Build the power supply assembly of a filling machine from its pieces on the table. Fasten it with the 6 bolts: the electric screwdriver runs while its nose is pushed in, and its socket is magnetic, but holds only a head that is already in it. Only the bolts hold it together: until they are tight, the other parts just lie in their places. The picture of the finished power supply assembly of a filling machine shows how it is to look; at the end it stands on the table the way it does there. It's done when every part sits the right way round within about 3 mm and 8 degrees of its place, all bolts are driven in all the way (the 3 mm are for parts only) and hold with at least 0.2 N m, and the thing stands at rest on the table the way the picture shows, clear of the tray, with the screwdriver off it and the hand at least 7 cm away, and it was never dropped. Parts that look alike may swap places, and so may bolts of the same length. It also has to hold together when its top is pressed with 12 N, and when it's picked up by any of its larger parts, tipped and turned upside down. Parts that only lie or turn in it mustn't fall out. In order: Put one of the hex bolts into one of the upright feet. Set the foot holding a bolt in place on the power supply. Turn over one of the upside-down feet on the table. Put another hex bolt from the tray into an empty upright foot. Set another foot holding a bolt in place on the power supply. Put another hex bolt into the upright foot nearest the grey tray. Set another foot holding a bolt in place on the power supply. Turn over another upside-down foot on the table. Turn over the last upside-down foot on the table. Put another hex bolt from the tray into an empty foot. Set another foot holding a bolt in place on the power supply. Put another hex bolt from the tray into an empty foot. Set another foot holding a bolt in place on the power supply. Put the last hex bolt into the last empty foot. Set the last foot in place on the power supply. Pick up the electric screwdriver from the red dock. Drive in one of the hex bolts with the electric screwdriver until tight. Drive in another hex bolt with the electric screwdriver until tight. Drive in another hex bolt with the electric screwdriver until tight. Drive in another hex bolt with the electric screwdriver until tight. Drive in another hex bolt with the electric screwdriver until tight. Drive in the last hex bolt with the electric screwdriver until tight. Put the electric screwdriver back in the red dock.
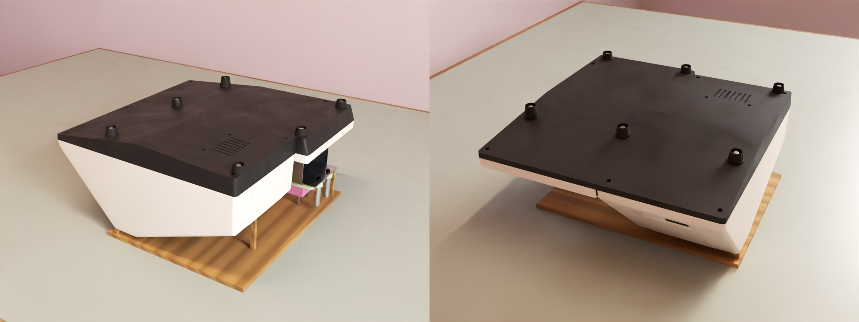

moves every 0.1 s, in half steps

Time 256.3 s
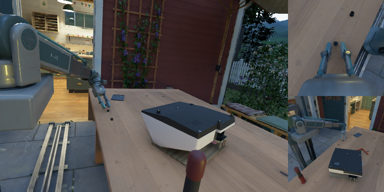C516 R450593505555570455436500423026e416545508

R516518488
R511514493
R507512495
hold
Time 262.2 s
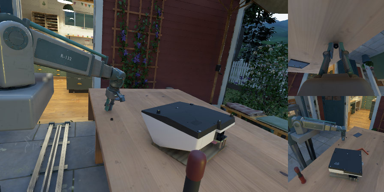C516 R454595502476595520436500423015e456534471

R504504498521500524500
R504504498517500519500
R501504498513500514500
R501502498510500511500
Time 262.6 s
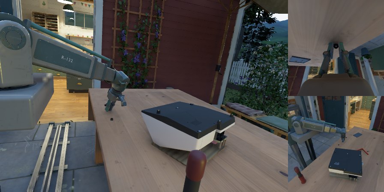C516 R454596502466590528437500423015e461537466

R500502500505500507514
R500502500502500504508
R500500500501500503500
R500500500
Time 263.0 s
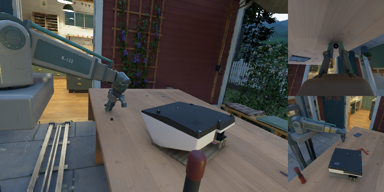C516 R454596502464588530437500423015e463538465

hold
hold
hold
R500500500498500496500
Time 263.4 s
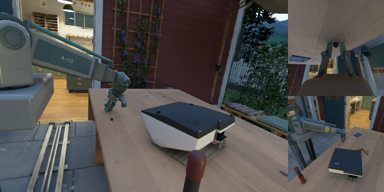C516 R454596502464588530437500423024e463538465

R500500500495500493500
R500498500491500488500
R497498501487500483500
R497498501481500477500
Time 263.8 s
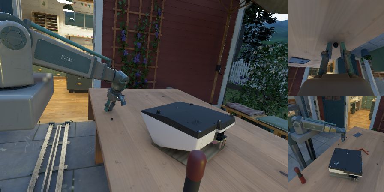C516 R454596502470592525437500423024e460536467

R496498502477500472500
R496498502474500469500
R496498502472500465500
R495496504470500464500
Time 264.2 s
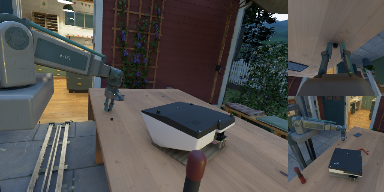C516 R454595502486598511437500423024e453533473

R495496504470500464500
R497496505470500464500
R497498505471500462500
R495498504471500462500
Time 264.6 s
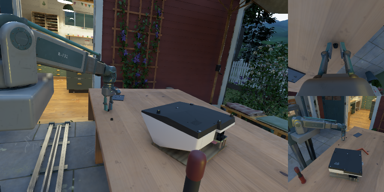C516 R453595503506600495437500423024e443532482

R495498504471500462500
R496498502470500464500
R496498502470500464500
R496500502470500464500
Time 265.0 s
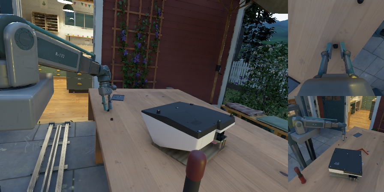C516 R453595503525595479437500423024e434534491

R495498504471500462500
R497500505469500461500
R497500505469500461500
R497502505470500464500
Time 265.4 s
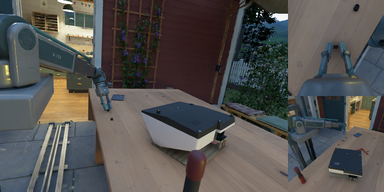C516 R452595504544583464437500423024e425540500

R495502504470500464500
R495504504474500466500
R495502504474500469500
R496502502478500474500
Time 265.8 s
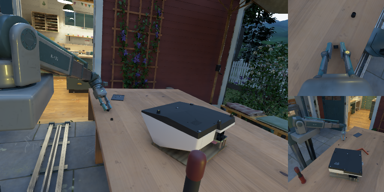C516 R452595504556569455437500423024e417548507

R497502501481500477500
R497502501485500482500
R499502502488500484500
R499502502491500488500
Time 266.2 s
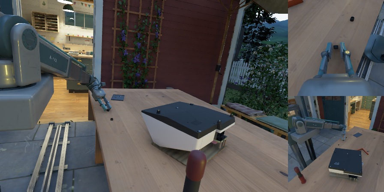C516 R451595504564557448437501423024e413554511

hold
R500500500
R500500500498500499500
hold
hold
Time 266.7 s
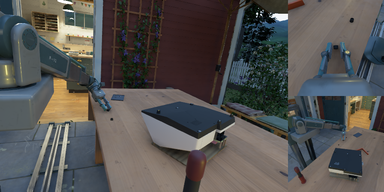C516 R451595504565554447437500423024e413555512

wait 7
R500502500
R502504501
R502506501
R502504501500500500488
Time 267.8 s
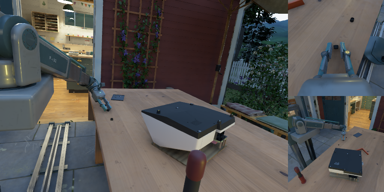C516 R451596504565554447437500423024e413556512

hold
hold
hold
R500500500500500500495
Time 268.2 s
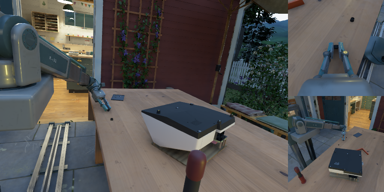C516 R451596505565554447437500423015e413556512

hold
hold
R500498500502500504500
R500496500507500508500
R501496498511500513500
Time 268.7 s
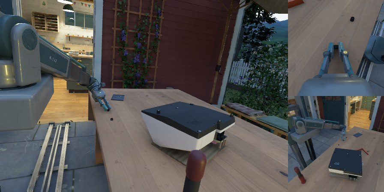C516 R451596505564557448437500423014e413555512

R501494498515500518500
R502496497521502524500
R504494498524500530500
R505494496528500535500
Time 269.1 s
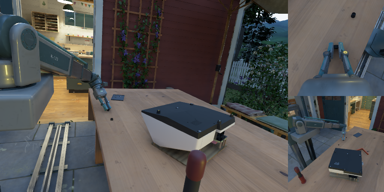C516 R452595504555570455436500423014e417549508

R505494496530500536500
R505496496530500536500
R505496496532500537500
R505496496532500537500
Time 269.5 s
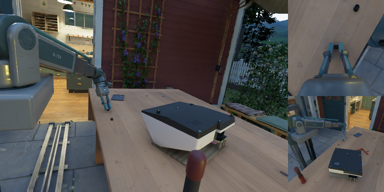C516 R452595503539586468436500423014e425540500

R505498496532500537500
R505498496532500537500
R505498496531500539500
R505500496531500539500
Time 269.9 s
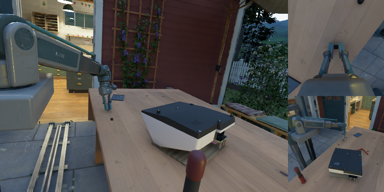C516 R453594503523596481436500423014e434534491

R506500497530500536500
R506502497530500536500
R504502498530500536500
R504504498532500537500
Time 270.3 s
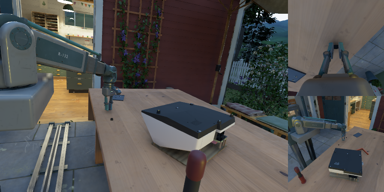C516 R454595502503600497436500423014e444532482

R504504498530500536500
R505504499529500533500
R504502498524500530500
R504502498522500526500
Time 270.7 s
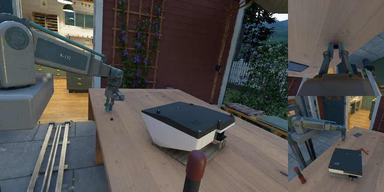C516 R454595502482597514437500423014e453533474

R503502499519500523500
R504504498515502518500
R501504498511500513500
R501506498508500510500
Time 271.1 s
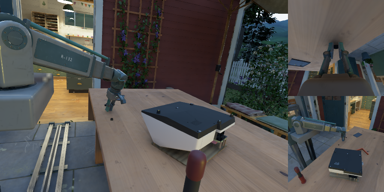C516 R455596502473594522436500423014e458535469

R500504500506500506514
R500502500502500504510
hold
hold
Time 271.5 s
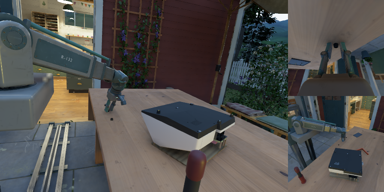C516 R455596502471593524436500423024e460536468

hold
hold
R500496500
R500488500
R500478500
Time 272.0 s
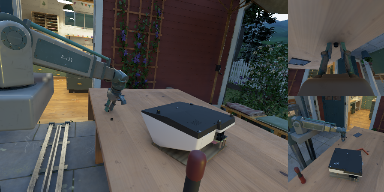C516 R455596502471593524436500423025e460536468

R500470500
R500468500
R501472498
R501480498
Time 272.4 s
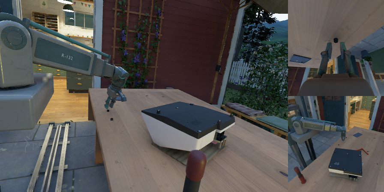C516 R455591502471593523436500423025e460532468

hold
R498496499
hold
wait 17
R500498500499500497505
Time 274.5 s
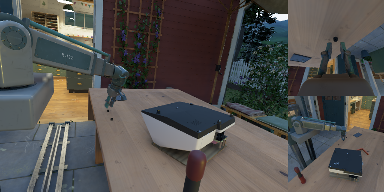C516 R455590502471593523436500423025e459531468

R499494502498498496500
R497490505493496492500
R494486510489492487500
R487484518486488480497
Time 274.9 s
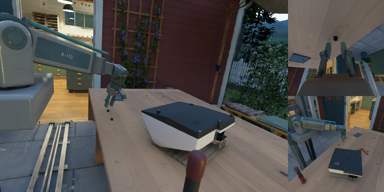C516 R455589502473594521437500422030e458529470

R481482524482486476500
R476484530479482469500
R473488535476482465500
R471490538477480464500
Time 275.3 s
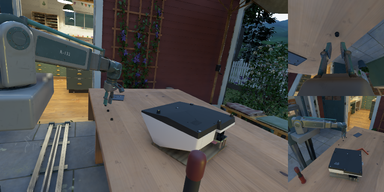C516 R451586506487599508445500416026e449525479

R469490537478480462500
R469492537479480460500
R468492539479480460500
R468492539480480458500
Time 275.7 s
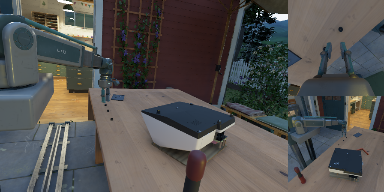C516 R446585512508600496455500411026e435524491

R467492541480480458500
R468494539483480458500
R468496539483480458500
R468498539486480457500
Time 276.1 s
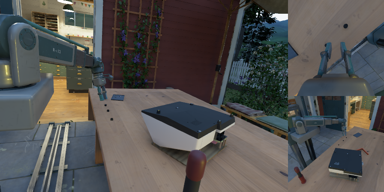C516 R441584518532594488465500406026e420526501

R470500540487480458500
R471504538489482459500
R473508535490482462500
R476510533491484464500
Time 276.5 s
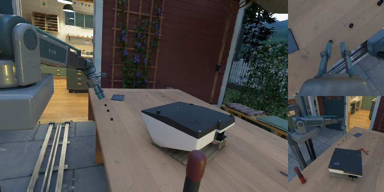C516 R437584524553584487475501403026e406531508

R481512528492486470500
R484514523494490475500
R490514517496492479500
R493514512497494485500
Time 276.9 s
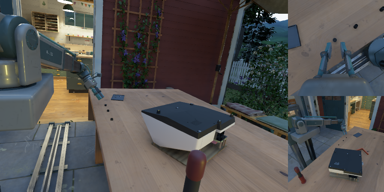C516 R434586528566574487481500402026e397538512

R496510507499494490500
R498508503499496495500
hold
hold
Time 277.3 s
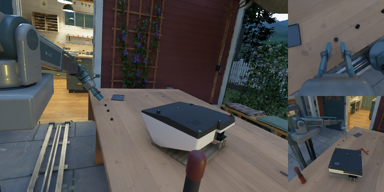C516 R434588529570571488484500401026e395541512

hold
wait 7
R505506499
R514512496
R524520495
